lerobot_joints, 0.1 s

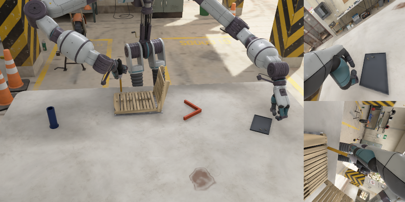R joints 13 80 -42 121 -52 74 -12, 264 -245 166, 9 90 -43, -99 2 -15, 0, tips 86 117 98, 31 58 100, 6 49 87. L joints 56 34 -48 58 56 -45 -4, 865 330 50, 1 0 -100, -96 28 -1, 2, tips 24 -42 133, 27 -74 135, 9 -54 93. Torso joints 560. Base. Camera 1711 -815 966, -75 37 -54, 44 90 0
{"right_j1.pos": 13.1, "right_j2.pos": 79.7, "right_j3.pos": -42.2, "right_j4.pos": 120.9, "right_j5.pos": -52.1, "right_j6.pos": 73.8, "right_j7.pos": -11.9, "right_grip.pos": 0, "right_thumb_x.pos": 86.1, "right_thumb_y.pos": 116.6, "right_thumb_z.pos": 97.5, "right_index_x.pos": 31.4, "right_index_y.pos": 57.7, "right_index_z.pos": 100.3, "right_middle_x.pos": 6.4, "right_middle_y.pos": 48.8, "right_middle_z.pos": 86.6, "left_j1.pos": 55.7, "left_j2.pos": 33.7, "left_j3.pos": -48.0, "left_j4.pos": 57.9, "left_j5.pos": 56.0, "left_j6.pos": -45.4, "left_j7.pos": -4.0, "left_grip.pos": 1, "left_thumb_x.pos": 23.8, "left_thumb_y.pos": -42.1, "left_thumb_z.pos": 132.9, "left_index_x.pos": 26.7, "left_index_y.pos": -74.5, "left_index_z.pos": 135.4, "left_middle_x.pos": 8.9, "left_middle_y.pos": -54.1, "left_middle_z.pos": 92.7, "t1.pos": 560.2, "forward.pos": 0.0, "left.pos": 0.0, "turn_left.pos": 0.0}

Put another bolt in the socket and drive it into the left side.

{"right_j1.pos": 12.9, "right_j2.pos": 79.8, "right_j3.pos": -42.3, "right_j4.pos": 120.8, "right_j5.pos": -52.3, "right_j6.pos": 73.8, "right_j7.pos": -12.0, "right_grip.pos": 0, "right_thumb_x.pos": 83.3, "right_thumb_y.pos": 117.6, "right_thumb_z.pos": 98.3, "right_index_x.pos": 31.3, "right_index_y.pos": 57.6, "right_index_z.pos": 95.8, "right_middle_x.pos": 7.4, "right_middle_y.pos": 51.1, "right_middle_z.pos": 80.9, "left_j1.pos": 55.6, "left_j2.pos": 33.7, "left_j3.pos": -48.0, "left_j4.pos": 57.9, "left_j5.pos": 56.0, "left_j6.pos": -45.3, "left_j7.pos": -4.0, "left_grip.pos": 1, "left_thumb_x.pos": 23.9, "left_thumb_y.pos": -42.2, "left_thumb_z.pos": 132.9, "left_index_x.pos": 26.6, "left_index_y.pos": -73.9, "left_index_z.pos": 135.3, "left_middle_x.pos": 8.9, "left_middle_y.pos": -54.1, "left_middle_z.pos": 92.8, "t1.pos": 560.3, "forward.pos": 0.1, "left.pos": 0.0, "turn_left.pos": 0.0}
